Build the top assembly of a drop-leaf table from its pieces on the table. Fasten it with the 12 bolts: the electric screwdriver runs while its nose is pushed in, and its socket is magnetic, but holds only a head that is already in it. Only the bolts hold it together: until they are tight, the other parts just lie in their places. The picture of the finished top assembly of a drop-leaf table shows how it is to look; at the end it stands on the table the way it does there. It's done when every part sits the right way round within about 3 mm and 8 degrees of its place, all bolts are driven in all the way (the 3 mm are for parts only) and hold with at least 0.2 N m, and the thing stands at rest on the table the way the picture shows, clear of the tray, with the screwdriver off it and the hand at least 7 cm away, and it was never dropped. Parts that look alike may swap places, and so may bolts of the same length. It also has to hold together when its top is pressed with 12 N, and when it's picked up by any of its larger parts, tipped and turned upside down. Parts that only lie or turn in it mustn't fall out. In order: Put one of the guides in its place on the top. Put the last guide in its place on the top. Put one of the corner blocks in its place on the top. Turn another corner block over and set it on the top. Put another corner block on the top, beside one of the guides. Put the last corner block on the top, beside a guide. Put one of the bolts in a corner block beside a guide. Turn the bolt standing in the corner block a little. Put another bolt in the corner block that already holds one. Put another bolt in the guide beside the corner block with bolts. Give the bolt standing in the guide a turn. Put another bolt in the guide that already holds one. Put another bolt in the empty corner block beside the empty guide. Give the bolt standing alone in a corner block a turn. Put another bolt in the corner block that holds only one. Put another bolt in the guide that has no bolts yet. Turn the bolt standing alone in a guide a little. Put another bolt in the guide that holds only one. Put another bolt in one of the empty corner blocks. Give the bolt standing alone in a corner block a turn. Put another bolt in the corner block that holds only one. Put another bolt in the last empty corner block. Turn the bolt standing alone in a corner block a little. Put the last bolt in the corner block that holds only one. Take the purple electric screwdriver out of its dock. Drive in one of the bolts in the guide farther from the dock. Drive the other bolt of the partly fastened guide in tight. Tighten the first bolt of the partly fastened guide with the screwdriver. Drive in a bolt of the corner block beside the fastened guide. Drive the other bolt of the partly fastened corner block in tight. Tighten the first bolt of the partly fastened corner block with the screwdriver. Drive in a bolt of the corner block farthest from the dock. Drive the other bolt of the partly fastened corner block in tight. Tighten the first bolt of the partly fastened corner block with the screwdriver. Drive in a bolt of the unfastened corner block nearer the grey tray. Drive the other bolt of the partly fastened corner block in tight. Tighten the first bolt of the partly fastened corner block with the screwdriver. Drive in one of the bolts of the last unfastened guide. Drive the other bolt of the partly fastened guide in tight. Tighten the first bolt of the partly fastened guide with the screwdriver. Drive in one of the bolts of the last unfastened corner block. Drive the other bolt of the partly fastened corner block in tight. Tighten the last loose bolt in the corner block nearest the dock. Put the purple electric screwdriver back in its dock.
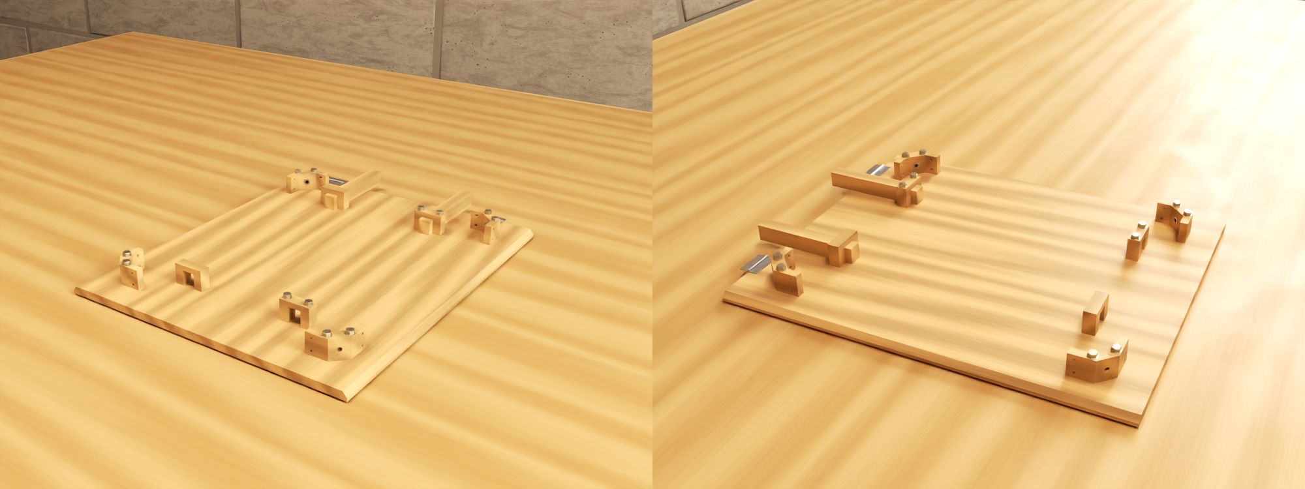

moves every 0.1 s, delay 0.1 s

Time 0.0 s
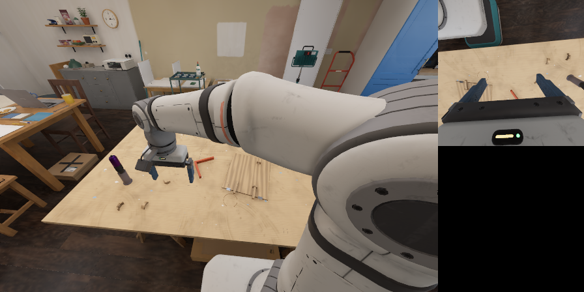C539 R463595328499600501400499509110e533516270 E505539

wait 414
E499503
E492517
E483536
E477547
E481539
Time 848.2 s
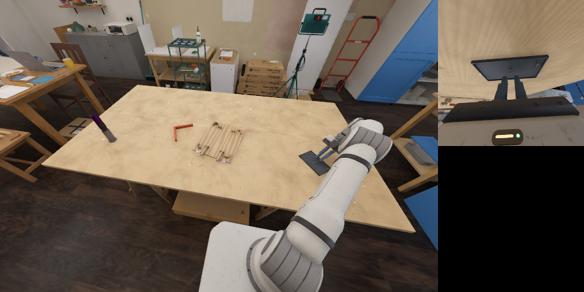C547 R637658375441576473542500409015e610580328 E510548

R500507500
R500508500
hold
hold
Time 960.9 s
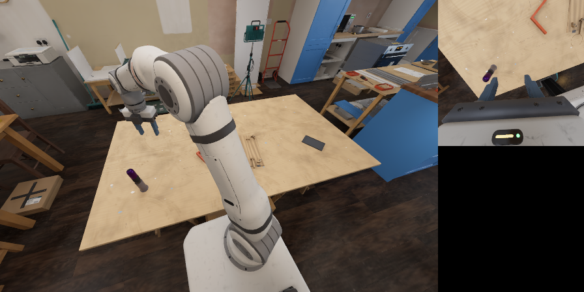C547 R422611372500600500600500495058e488526312 E481548

R465536481500491500500
R465535481500491501500
R465535481500491501500
R466536482500491501500
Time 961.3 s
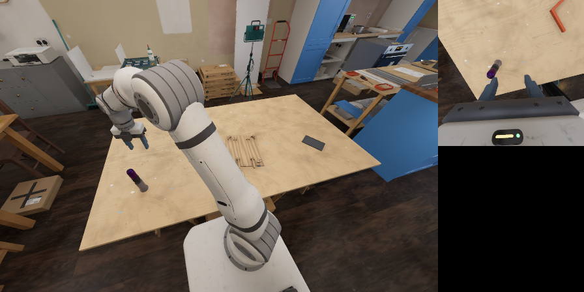C547 R408626364500600500600500508058e477532313 E481548

R466536482500491500500
R468534483500492501500
R472530485500493501500
R480525489500495501500
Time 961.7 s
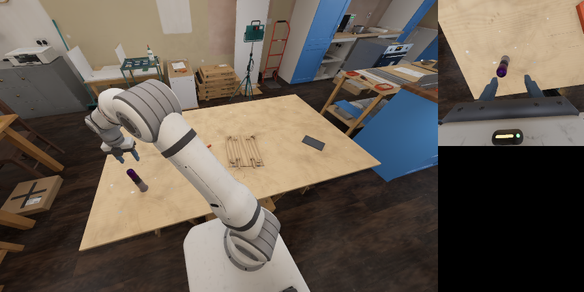C547 R394641357500600500598500520058e466540314 E481548

R488520493500497500500
R495513497
R498506499
hold
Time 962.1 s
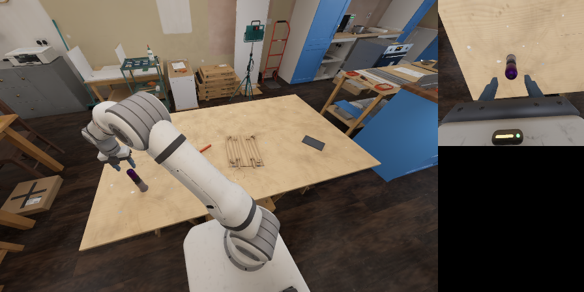C547 R388649354500600500597500525058e460546314 E481548

hold
hold
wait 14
R501505500
R501511501
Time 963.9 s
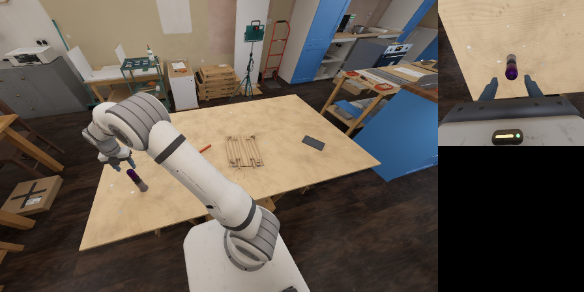C547 R388650353500600500597500525058e460546314 E481548

R501518501
R500520501
R501522500
R501522500
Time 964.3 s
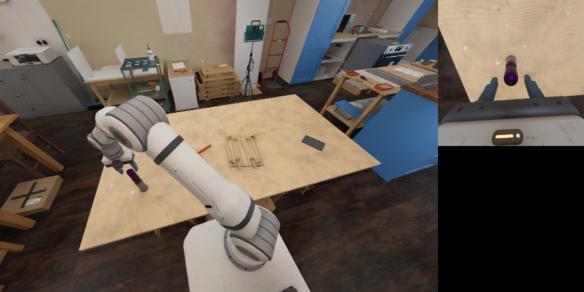C547 R388657354500600500597500525058e458549315 E481548

R501522499
R500522499
R500520499
R500516499
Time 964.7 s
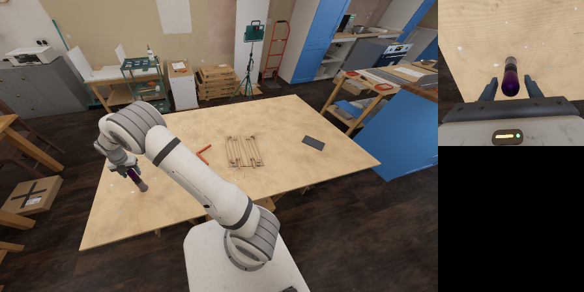C547 R388666354500600500597500525058e455552317 E481548

R501510499
hold
hold
R500499500500500500460
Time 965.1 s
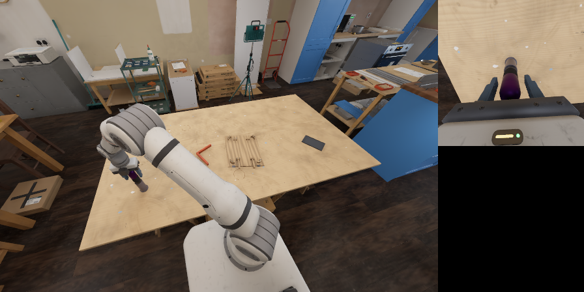C547 R389670353500600500597500525058e454555317 E481548

R500500500500500500460
R500500500500500500460
R500500500500500500460
R500499500500500500460
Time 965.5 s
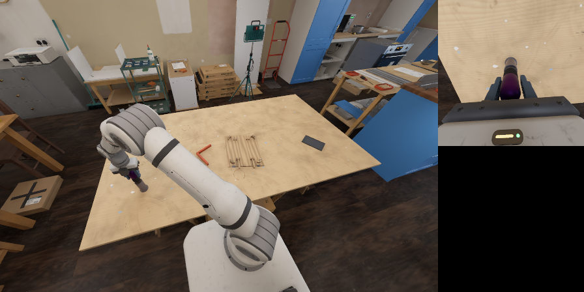C547 R389670353500600500597500525040e454555317 E481548

hold
hold
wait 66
R500494500
R500484501
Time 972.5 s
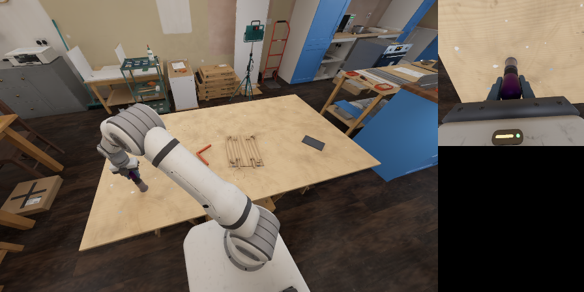C547 R388670353499600499597501525035e454555317 E481548

R500468501
R499453501
R500444500
R501441500
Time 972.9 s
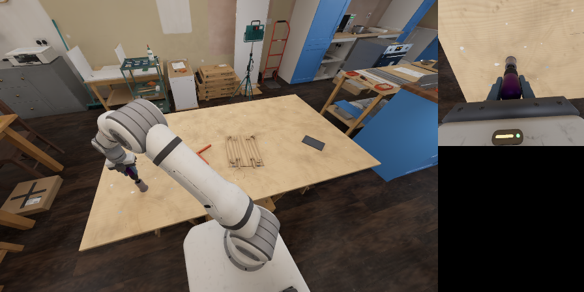C547 R388659354500600500597500525035e457550316 E481548

R510449505500502500500
R523463515500506500500
R536480525500510500500
R544493531500512500500
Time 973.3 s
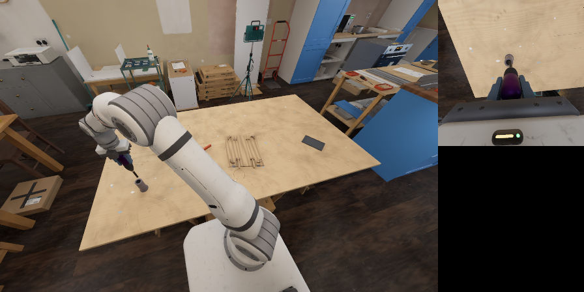C547 R391640355500600500597500523035e466540313 E481548

R547502533500512500500
R547504533500512500500
R547504533500513499500
R547504533500513499500
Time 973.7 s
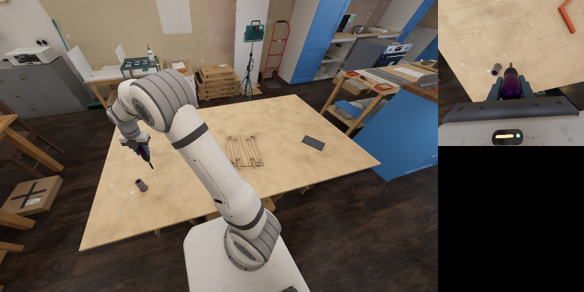C547 R411638369499600499600501505035e475536318 E481548

R547504533500513500500
R547504533500513500500
R548504532500513500500
R548505533501513499500
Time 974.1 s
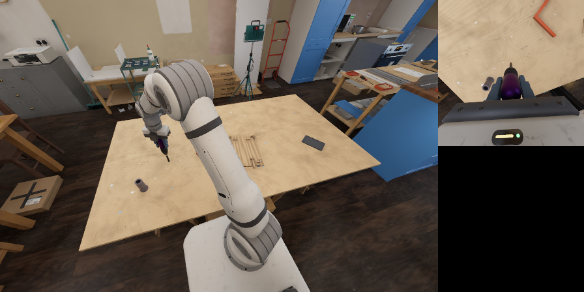C547 R430641383499600499599501486035e484534324 E481548

R548505533501513499500
R548504533500512500500
R548504533500512500500
R548504533500513500500
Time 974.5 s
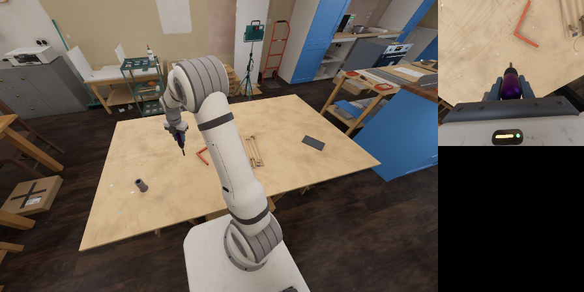C547 R447643395500600500595500470035e492534330 E481548

R547505533500513499500
R548505532500513499500
R548504533501513500500
R548504533501513500500
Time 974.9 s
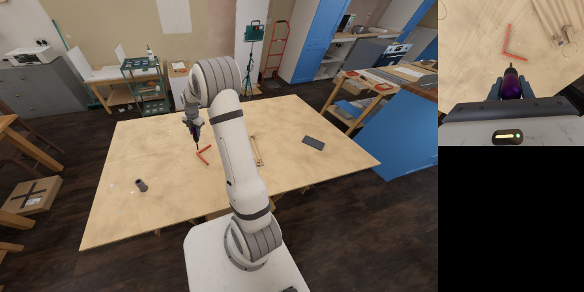C547 R467645408500600499589500454035e500536338 E481548

R547503533500513500500
R548503533500512500500
R548504532500512500500
R549504532501513499500
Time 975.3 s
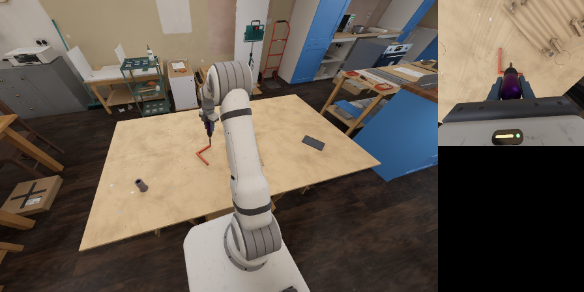C547 R489647423499600499577500437035e509541346 E481548

R548504533501513499500
R547504534500513500500
R547505533500513500500
R546507533500512500500
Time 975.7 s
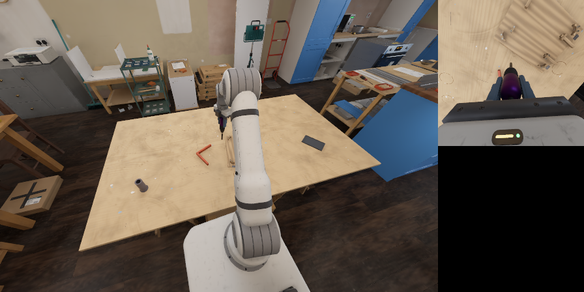C547 R506649435500600500566500425035e517548354 E481548

R540509529501511500500
R532512523501509500500
R521515514501506499500
R511517506500503499500
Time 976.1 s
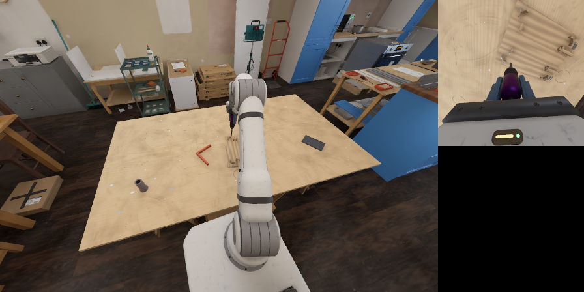C547 R525654449499600500552500414035e525559362 E481548

R504514502
R501507500
hold
hold
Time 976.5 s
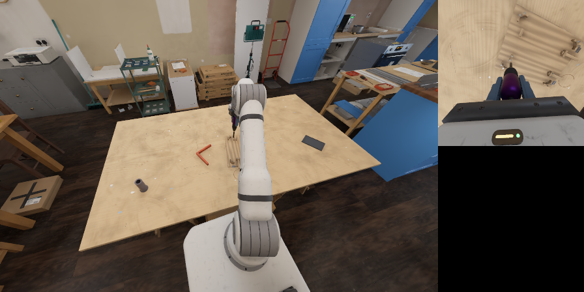C547 R528660451500600500549500413035e527563365 E481548

hold
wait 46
R502500502
R504501504
R505502504
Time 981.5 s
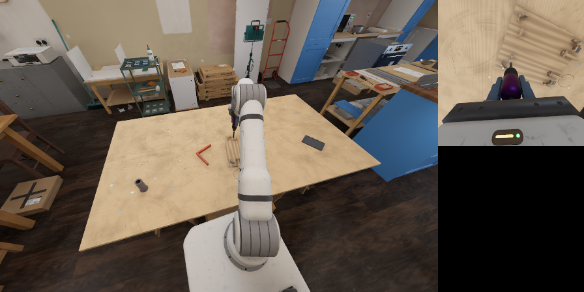C547 R528660451500600500549500413035e527564365 E481548

R504501504
R502501502
R501501500
R500501499
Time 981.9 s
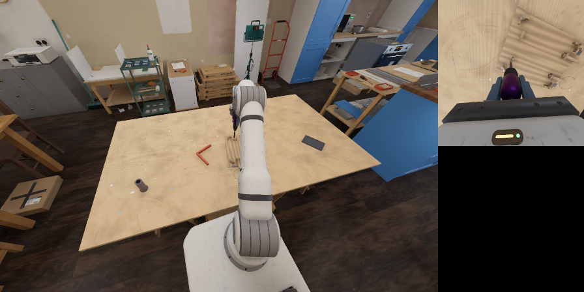C547 R530661453500600500549500413035e527566367 E481548

R500500499
R500501500
R500501500
R500501500
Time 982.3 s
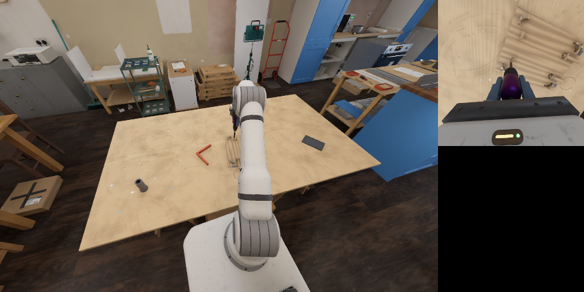C547 R530662453500600500549500413035e527566367 E481548

R500500500
R500501499
R500502499
hold
